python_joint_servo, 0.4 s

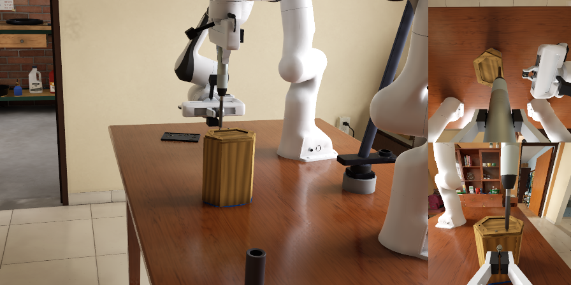R joints -47 13 50 151 89 80 21, 428 -134 222, 0 100 0, 100 0 0, 2. L joints -51 9 101 109 -10 73 53, 446 -37 406, 1 0 -100, 0 -100 0, 31. Camera 859 1436 626, -25 -92 -29, -97 25 3
right.servo_j([-0.818, 0.219, 0.874, 2.639, 1.552, 1.402, 0.360])
right.gripper.move(0.002)
left.servo_j([-0.891, 0.162, 1.765, 1.905, -0.182, 1.266, 0.925])
left.gripper.move(0.031)

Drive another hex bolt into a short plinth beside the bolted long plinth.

right.servo_j([-0.819, 0.218, 0.874, 2.640, 1.553, 1.403, 0.360])
right.gripper.move(0.004)
left.servo_j([-0.817, 0.043, 1.682, 1.799, -0.057, 1.344, 0.872])
left.gripper.move(0.022)
